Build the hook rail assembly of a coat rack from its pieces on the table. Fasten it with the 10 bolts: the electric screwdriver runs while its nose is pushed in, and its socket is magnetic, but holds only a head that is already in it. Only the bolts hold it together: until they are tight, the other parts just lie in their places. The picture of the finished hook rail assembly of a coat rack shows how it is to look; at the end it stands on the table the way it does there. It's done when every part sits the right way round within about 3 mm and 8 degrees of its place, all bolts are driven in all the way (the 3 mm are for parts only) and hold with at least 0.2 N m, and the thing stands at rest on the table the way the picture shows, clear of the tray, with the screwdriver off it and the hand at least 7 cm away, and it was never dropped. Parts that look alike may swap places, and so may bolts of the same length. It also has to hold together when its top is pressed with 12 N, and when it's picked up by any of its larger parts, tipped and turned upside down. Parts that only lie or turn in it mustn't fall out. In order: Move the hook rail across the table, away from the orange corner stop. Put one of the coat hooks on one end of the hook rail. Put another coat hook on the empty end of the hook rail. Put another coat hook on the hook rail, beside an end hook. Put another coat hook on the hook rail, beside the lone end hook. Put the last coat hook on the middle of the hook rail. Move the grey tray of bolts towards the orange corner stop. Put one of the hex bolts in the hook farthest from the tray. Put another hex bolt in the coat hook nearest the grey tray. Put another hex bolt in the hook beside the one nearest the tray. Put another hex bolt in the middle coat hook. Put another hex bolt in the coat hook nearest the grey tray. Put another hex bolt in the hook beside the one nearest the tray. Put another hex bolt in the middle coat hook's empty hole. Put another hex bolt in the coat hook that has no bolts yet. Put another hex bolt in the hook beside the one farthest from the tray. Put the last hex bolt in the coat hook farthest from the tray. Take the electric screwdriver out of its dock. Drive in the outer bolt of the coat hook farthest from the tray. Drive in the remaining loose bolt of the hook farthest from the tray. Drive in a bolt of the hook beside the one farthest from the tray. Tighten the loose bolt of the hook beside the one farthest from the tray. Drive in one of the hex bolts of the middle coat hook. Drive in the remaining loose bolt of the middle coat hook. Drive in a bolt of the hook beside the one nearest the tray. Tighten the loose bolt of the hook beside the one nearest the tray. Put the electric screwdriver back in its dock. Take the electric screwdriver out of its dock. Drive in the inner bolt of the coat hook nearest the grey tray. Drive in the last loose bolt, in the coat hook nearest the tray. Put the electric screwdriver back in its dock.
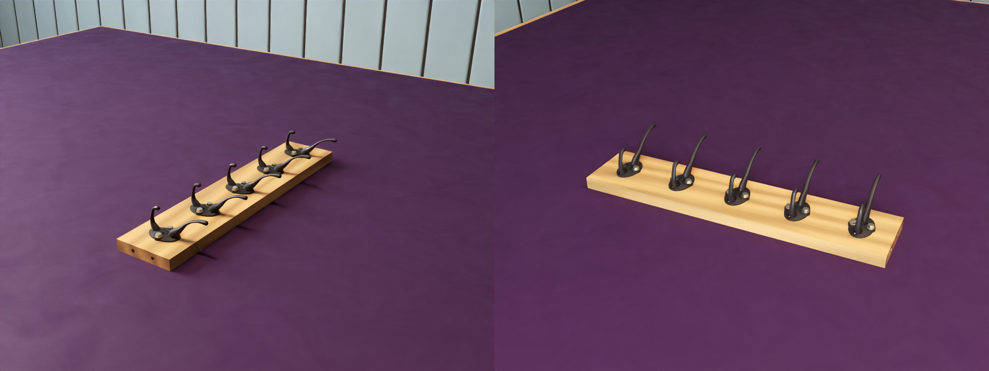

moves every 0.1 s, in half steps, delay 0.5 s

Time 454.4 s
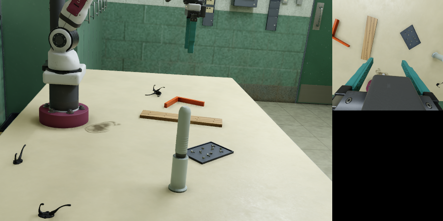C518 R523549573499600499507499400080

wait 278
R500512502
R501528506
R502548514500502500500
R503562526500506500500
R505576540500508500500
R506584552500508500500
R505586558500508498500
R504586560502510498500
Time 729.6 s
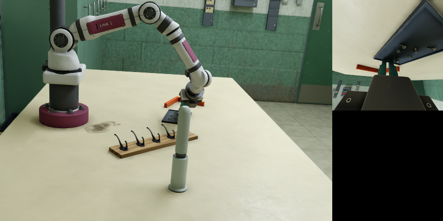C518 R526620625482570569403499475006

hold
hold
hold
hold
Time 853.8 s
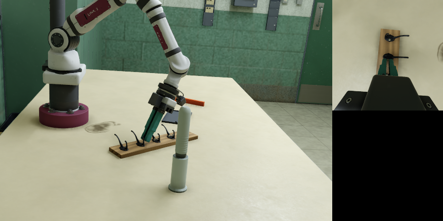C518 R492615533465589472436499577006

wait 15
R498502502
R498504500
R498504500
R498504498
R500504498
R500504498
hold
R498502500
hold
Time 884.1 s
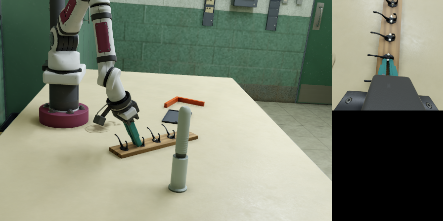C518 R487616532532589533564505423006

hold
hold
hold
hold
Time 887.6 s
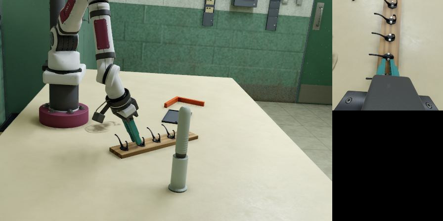C518 R486613531532589532564505423011

R529490525485468510500
R530492527485468510500
R530492527485468508500
R530492529485468506500
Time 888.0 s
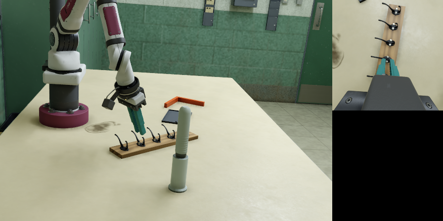C518 R489606533523592531573505432011

R530492530483468506500
R530494532483468506500
R528496533484468504500
R529496535484468502500
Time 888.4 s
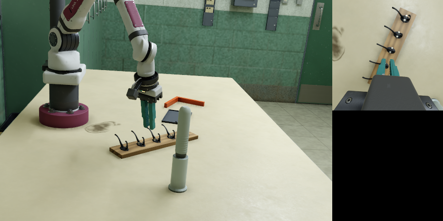C518 R495604538510596525585504448011

R529496537482468500500
R529498539482468500500
R527500541484468500500
R526502543484468500500
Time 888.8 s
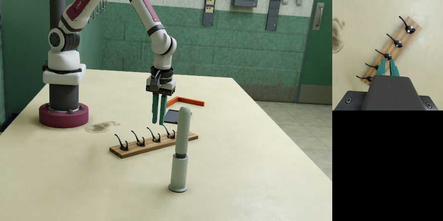C518 R501603545500599512596504472011

R524502543484468498500
R523500541483468496500
R525500541483468494500
R524504543483468494500
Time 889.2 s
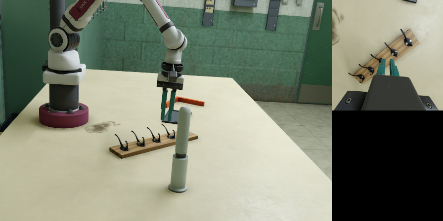C518 R506602552497600500600503492011

R520506544483468494500
R518502544483468492500
R518500544485468492500
R518502544485468492500
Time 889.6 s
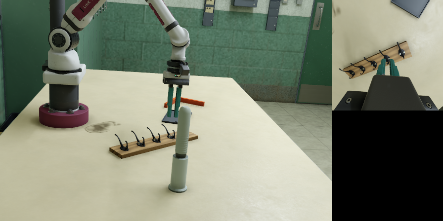C518 R512603562500599485598502518011

R518504544485468490500
R516504544487468490500
R514504547488468487500
R512506547488468487500
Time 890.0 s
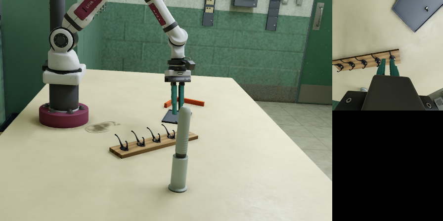C518 R516604571510596473591502541011

R510508547488466487500
R510510545488466485500
R509510543490468485500
R509508541490468485500
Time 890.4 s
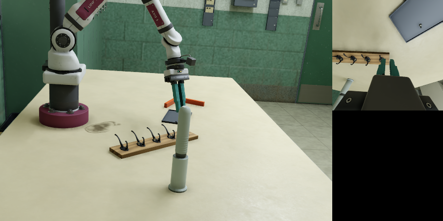C518 R519605580524591467579502561011

R507510541492468485500
R507510541492468483500
R505512544494468483500
R504516548494466483500
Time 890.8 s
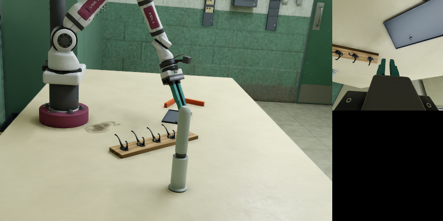C518 R521607589541585466563501578011

R502524544496470484500
R501528536499478488500
R501528526501486494500
R501524512
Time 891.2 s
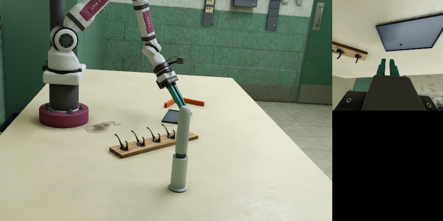C518 R523609597557577472543501590011

R500516504500498498500
hold
hold
hold
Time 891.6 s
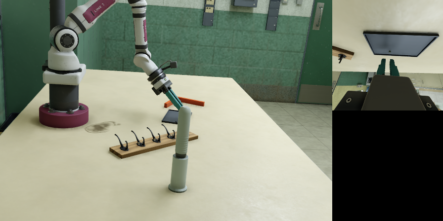C518 R523614605569570482526500597011

hold
hold
hold
hold
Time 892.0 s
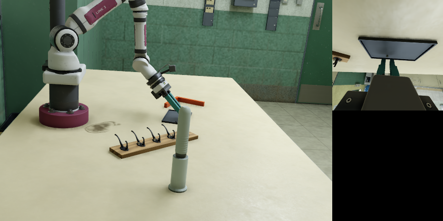C518 R523617606570570483524499597011

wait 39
R500504498
R501510496
R501512496
R502512498
R502510500
R500508500
R500504500
hold
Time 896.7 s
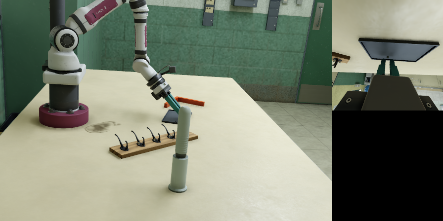C518 R523619606570570483524499597011

R500502500500500500489
hold
hold
hold
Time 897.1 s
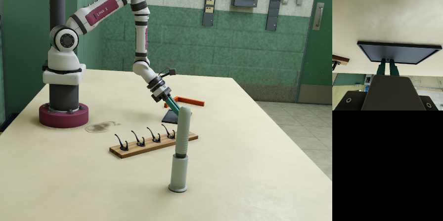C518 R523620606570570483524499597011

hold
hold
hold
hold
hold
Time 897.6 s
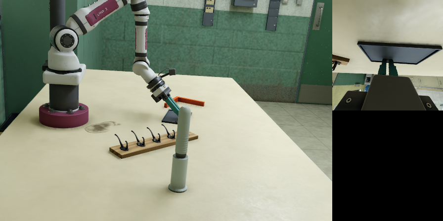C518 R523620606570569483524499597006

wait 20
R500490498500500502500
R501472494
R501456478503508506500
R501448460503518510500
R498452450504528514500
R495460446504532516500
R493468446506534517500
R494474448508536517500
R492478449510536515500
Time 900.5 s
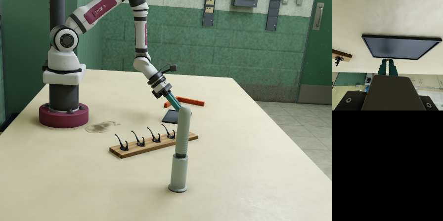C518 R523615604568571482526499597006

R490480449510534515500
R489482447510534515500
R489484447512534515500
R485486445514534514500
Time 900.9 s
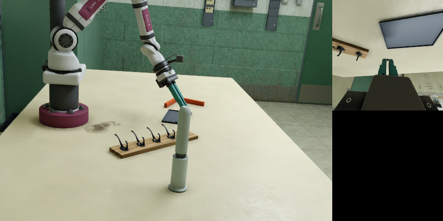C518 R522606593555579472546499589006

R481486446514534512500
R479488444513536510500
R479492444513536510500
R477494444515534510500
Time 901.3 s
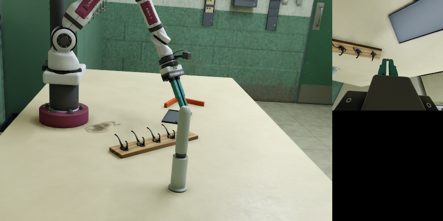C518 R521601583538586467567499575006

R475496445515532510500
R473496445515534508500
R471496445515534506500
R469496447517534504500
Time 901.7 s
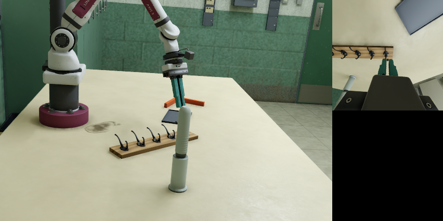C518 R517598571522593469583498555006

R467496450517534504500
R465498450517534504500
R464500450517534504500
R464500452516534502500
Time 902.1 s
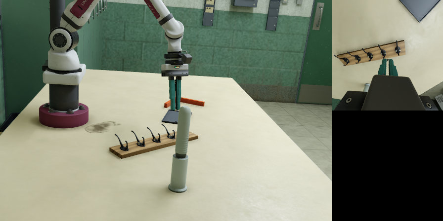C518 R512597560509597477594499533006

R464500454516534500500
R462502456518534498500
R463504460518532498500
R461506463516532498500
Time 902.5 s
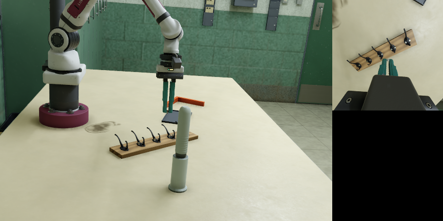C518 R506596549502599489600499508006

R459508463516534496500
R459510465517534494500
R460510467515534494500
R460514469515534492500
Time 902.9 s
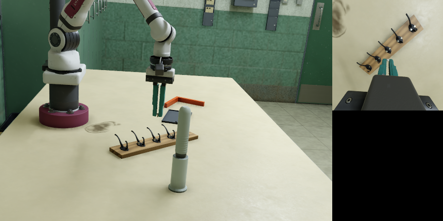C518 R499596541501600500599499486006

R458518471515534492500
R458524473515534490500
R459528475513532490500
R459536477511530491500
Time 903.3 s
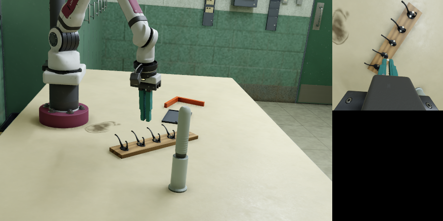C518 R490597532508599514591499460006

R459544481509526491500
R470546488505520493500
R487542496502510498500
R498534500
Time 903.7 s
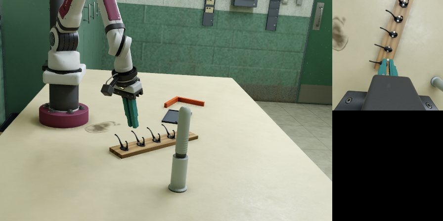C518 R483600526517596522580499440006

R502522502500500500500
R502510502
hold
R500500500
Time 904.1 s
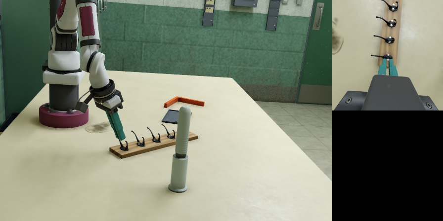C518 R474609522531592525565499424006

hold
hold
hold
hold
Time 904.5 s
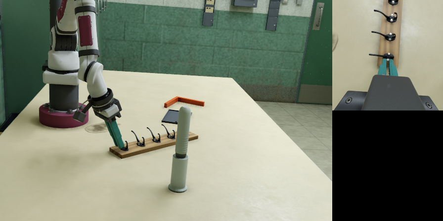C518 R474615522531592525564499423006

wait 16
R502502500
R502504500
R502506500
R502506500
hold
R500504500
R500504502
R502502502
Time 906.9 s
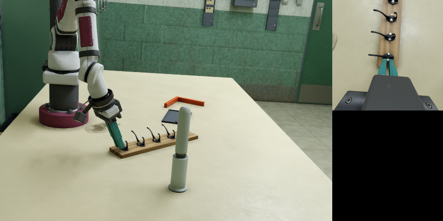C518 R475615522531592525564499423006

hold
R502502502
hold
R502502502
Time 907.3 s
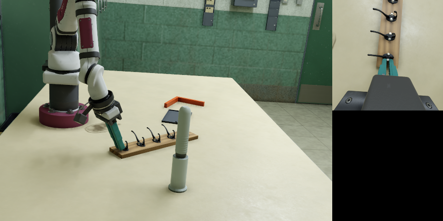C518 R475616522531592525564499423006

R500504500
hold
hold
hold
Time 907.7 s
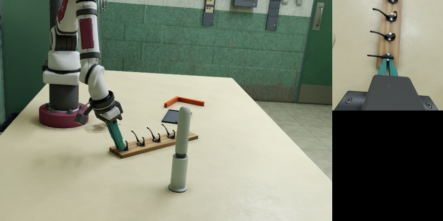C518 R475616522531592525564499423006

hold
hold
hold
hold
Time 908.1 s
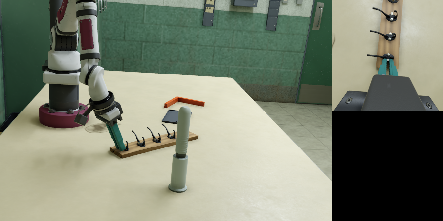C518 R475617522531592525564499423006

hold
hold
hold
hold
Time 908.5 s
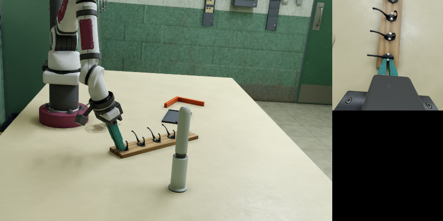C518 R475617522531592525564499423006

hold
hold
hold
hold
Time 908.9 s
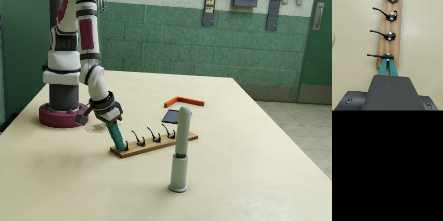C518 R475617522531592525564499423006

hold
hold
hold
hold
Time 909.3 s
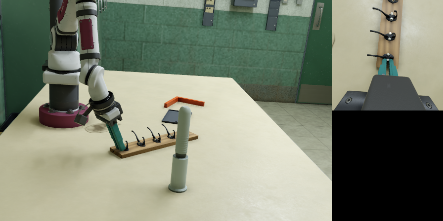C518 R475617522531592525564499423006

hold
hold
hold
hold
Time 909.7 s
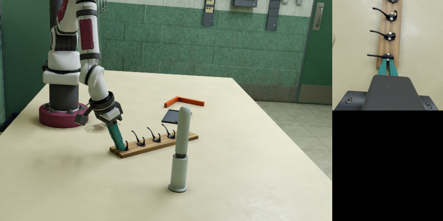C518 R475617522531592525564499423006

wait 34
R500502500500500500515
R500502500500500500505
hold
hold
hold
hold
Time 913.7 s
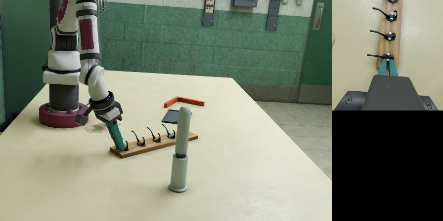C518 R475617522531592525564499423006

hold
hold
R500500500
R498488496
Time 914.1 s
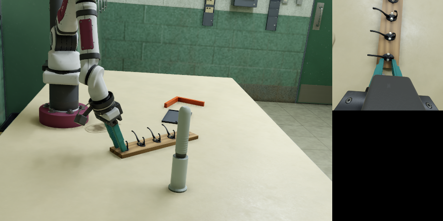C518 R475617522531592525564499423021

R493472493500502500540
R496454484500504502540
R505442475500508502540
R519432461499518504540
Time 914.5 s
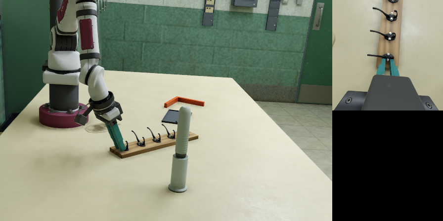C518 R475617522531592525564499423011

R530426448499528506540
R541426440499534506540
R549428437499534504540
R554430435499534504532
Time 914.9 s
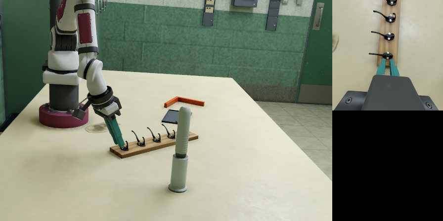C518 R474611520531592524563499423011

R558434432498536502500
R562440430498536502500
R564444430498536500500
R564448430498536500500
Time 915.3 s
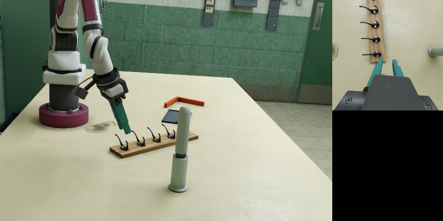C518 R480596510531593518548501413033

R564454433498536498500
R563464440498534498500
R560474448498530496500
R551494459498522496500
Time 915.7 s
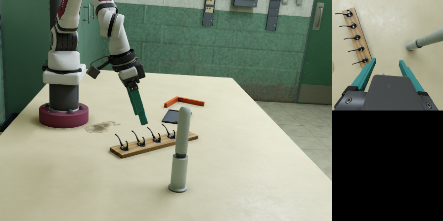C518 R492583496531595509525501403065

R539514471498512496500
R526524485498506498500
R515524494
R508514497
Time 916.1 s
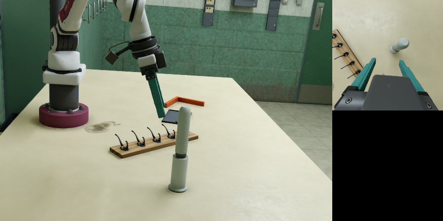C518 R505573482531595500500500400065

hold
hold
hold
hold
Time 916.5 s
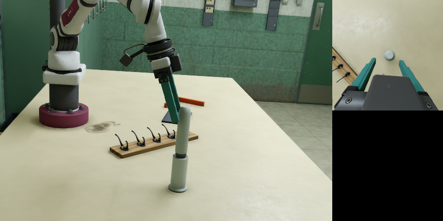C518 R514574476532595496489500401065

hold
hold
hold
hold
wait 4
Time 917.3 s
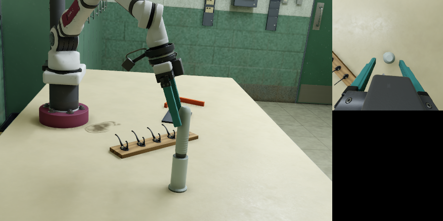C518 R515576476532595495489499401065

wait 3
R502504500
R506516497
R512528497
R516534498
R516536498
R514534496
R512530499
R510526499
R508522499
